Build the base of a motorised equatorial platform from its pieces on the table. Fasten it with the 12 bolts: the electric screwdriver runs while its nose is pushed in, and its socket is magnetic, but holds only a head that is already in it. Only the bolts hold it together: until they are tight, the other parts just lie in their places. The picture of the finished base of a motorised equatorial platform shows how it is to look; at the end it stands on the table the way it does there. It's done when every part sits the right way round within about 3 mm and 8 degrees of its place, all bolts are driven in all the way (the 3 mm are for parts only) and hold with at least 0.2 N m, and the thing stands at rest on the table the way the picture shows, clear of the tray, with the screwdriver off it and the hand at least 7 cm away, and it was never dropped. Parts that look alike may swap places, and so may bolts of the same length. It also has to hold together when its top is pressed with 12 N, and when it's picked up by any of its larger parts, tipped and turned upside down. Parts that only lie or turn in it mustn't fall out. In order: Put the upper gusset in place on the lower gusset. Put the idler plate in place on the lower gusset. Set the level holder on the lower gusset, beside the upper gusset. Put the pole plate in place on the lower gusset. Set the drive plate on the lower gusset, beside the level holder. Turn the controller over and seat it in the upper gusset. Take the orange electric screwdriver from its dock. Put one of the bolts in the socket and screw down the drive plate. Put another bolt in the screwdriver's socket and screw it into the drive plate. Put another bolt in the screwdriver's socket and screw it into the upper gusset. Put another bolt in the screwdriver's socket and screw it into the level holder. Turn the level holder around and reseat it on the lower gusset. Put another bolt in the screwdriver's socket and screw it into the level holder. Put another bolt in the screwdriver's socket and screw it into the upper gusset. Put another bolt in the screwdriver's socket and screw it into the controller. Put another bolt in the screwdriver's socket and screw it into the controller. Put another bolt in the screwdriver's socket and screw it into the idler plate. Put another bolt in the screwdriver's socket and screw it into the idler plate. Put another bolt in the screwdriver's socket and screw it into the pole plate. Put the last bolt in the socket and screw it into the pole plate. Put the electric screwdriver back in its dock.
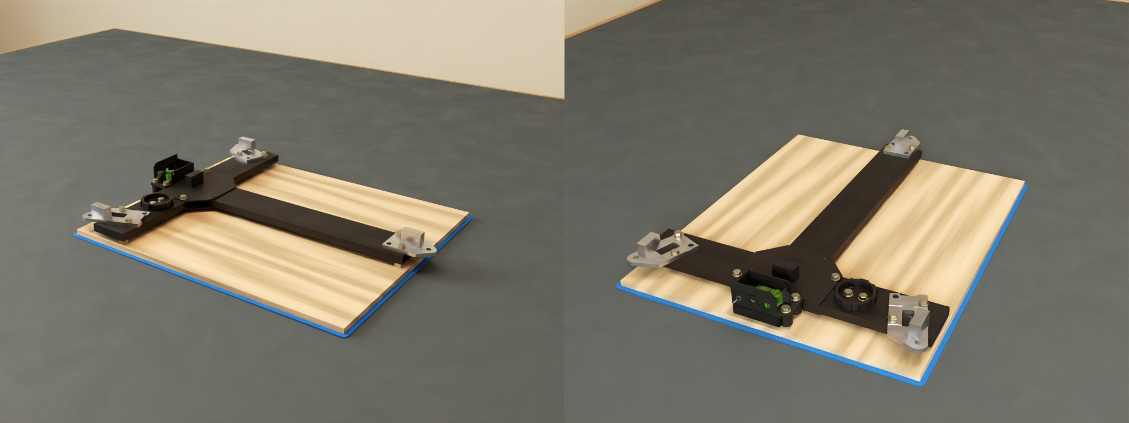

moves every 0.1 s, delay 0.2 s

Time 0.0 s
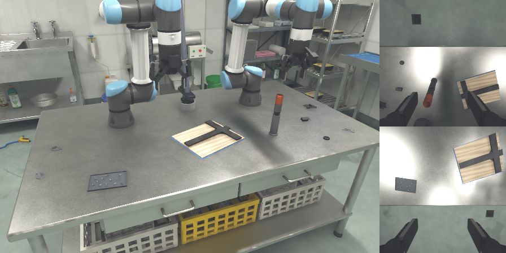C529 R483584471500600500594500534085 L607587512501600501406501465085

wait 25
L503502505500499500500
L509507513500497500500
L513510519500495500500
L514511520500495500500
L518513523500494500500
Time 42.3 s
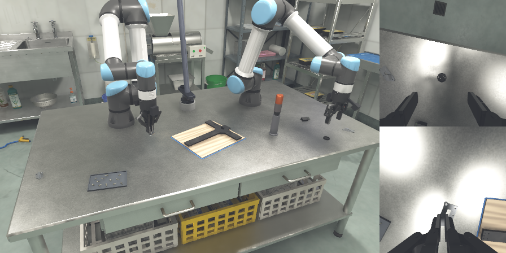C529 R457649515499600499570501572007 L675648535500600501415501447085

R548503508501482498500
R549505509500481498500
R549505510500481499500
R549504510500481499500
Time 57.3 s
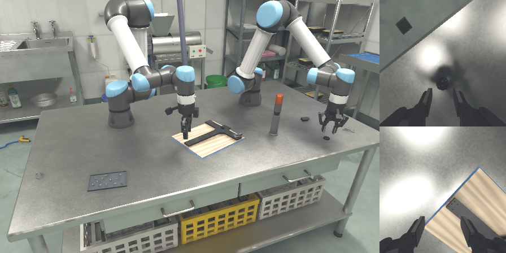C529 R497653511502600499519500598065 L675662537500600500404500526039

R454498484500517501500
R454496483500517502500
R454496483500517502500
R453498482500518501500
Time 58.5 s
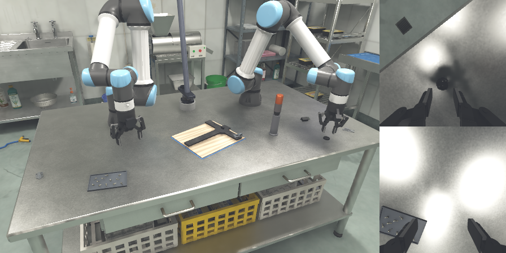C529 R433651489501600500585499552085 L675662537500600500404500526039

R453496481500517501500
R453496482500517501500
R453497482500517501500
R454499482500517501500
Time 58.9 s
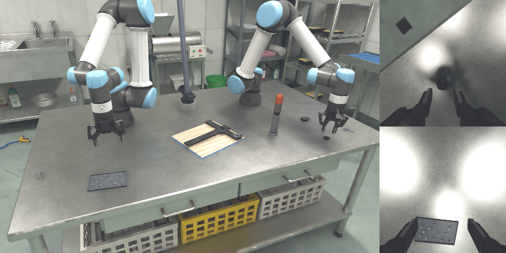C529 R413649481501600500596499528085 L675662537500600500403500526039

R455500482500517501500
R456500483500517501500
R455500483500517501500
R456500483500517501500
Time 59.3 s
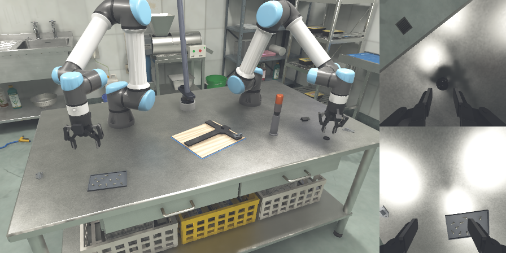C529 R393648474500600500600500503085 L675662537500600500404500526039

R457500483500517501500
R458500484500516501500
R462499486500514500500
R466498489500512500500
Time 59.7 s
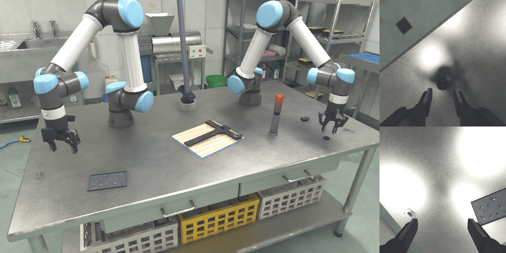C529 R373648467500600500597500476085 L675662537500600500403500526039

R472499491499510501500
R476500493499508501500
R485500496500505501500
R495500498
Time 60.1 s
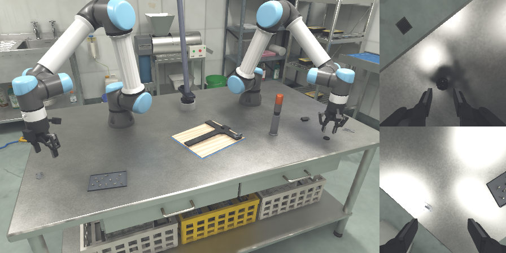C529 R361648462500600500592500461085 L675662537500600500403500526039

hold
hold
hold
hold
hold
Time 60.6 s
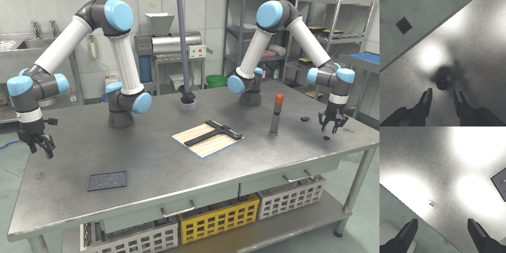C529 R357648461500600500590500457085 L675662537500600500403500526039

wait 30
L500504500
L500509500
L500514500500499500500
L500516500
L499514500
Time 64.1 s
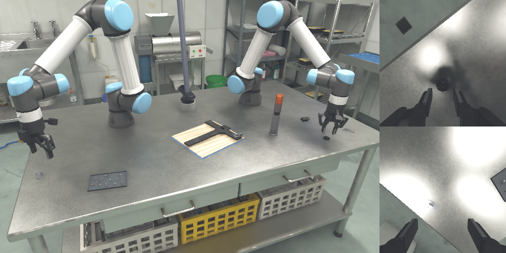C529 R357648461500600500590500457085 L675664537500600501403500526039

L499510500
L500506500
L501502500500500499461
hold
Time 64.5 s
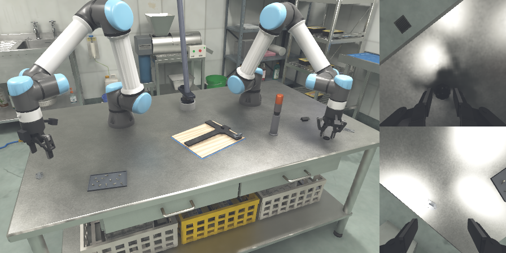C529 R357648461500600500590501457085 L675670537500600501403500525039

hold
hold
hold
hold
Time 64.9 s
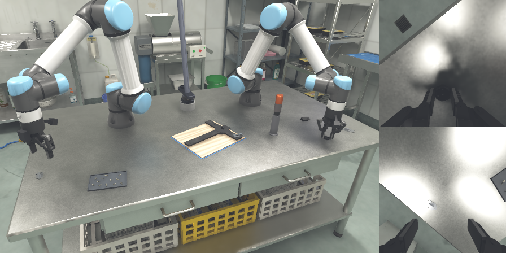C529 R357648461500600500590500457085 L675671537501600501403501525029

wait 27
L500497500
L500490500
L499482500
L494473502500498501500
L487466504500497501500
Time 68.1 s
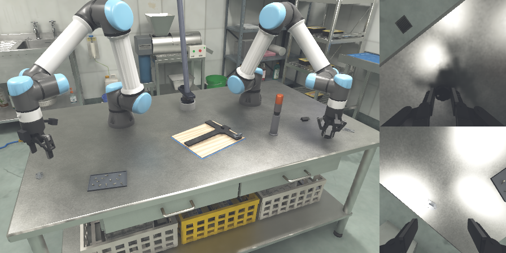C529 R357648461500600500590500457085 L675668537501600500403501525029

L480462504500496500500
L475463505501494500500
L473462505501493500500
L472461505500494501500
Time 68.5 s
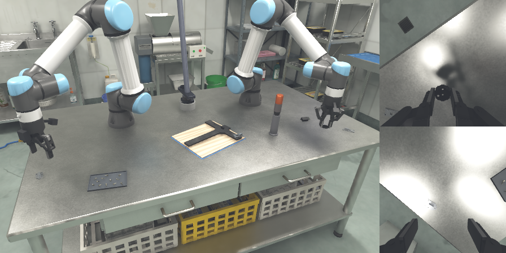C529 R357648461500600500590500457085 L668653538501600500402501520029

L471461505500494501500
L471461505501494501500
L470460506501494501500
L471460506501493501500
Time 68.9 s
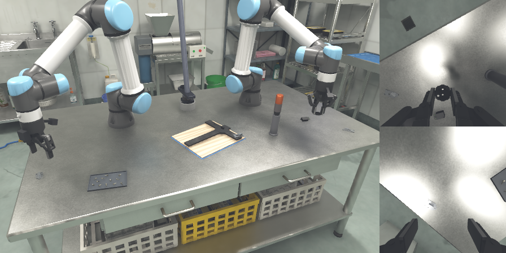C529 R357648461500600500590500457085 L655635541501600500401501510029

L471460506500493501500
L471460505500494501500
L471460505501494501500
L470462506501494501500
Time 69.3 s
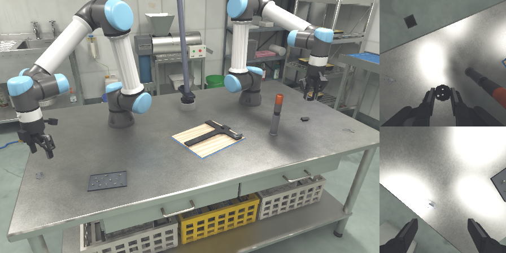C529 R357648461500600500590500457085 L643618543501600500400501500029

L468463506501494501500
L464465506500493501500
L460473507500493501500
L457481508501493501500
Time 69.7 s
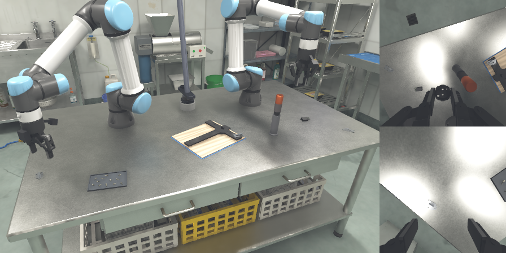C529 R357648461500600500590500457085 L629601546501600500400501491029

L454490508501494501500
L454497508500494501500
L454501509500494501500
L453502509500494501500
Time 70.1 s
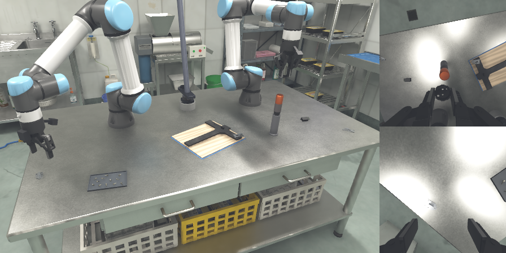C529 R357648461500600500590501457085 L609594549501600501402501481029

L453506509500493501500
L454511509500493501500
L457520508500493501500
L462528506500494501500
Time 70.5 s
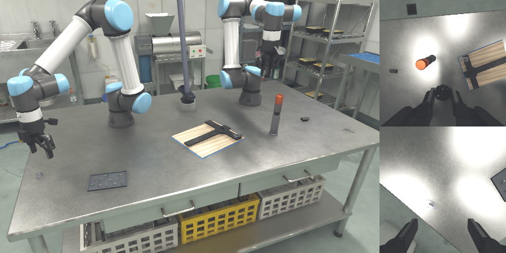C529 R357648461500600500590501457085 L589595554501600501404501471029

L466533506500494501500
L468535507500494501500
L469536507499494501500
L469536507499494501500
